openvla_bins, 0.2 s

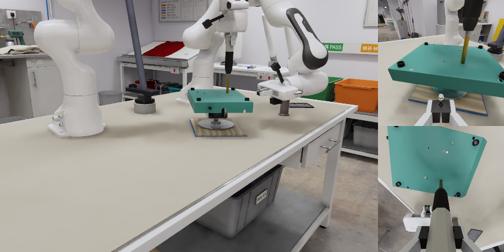R 156 -317 1180, 2 96 29, -28 -27 92, 28. L 280 -127 1213, -95 19 -23, -27 -27 92, 2. Camera 345, 2 -96 -28

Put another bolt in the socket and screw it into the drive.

128 128 128 128 128 128 0 122 127 127 128 128 128 12
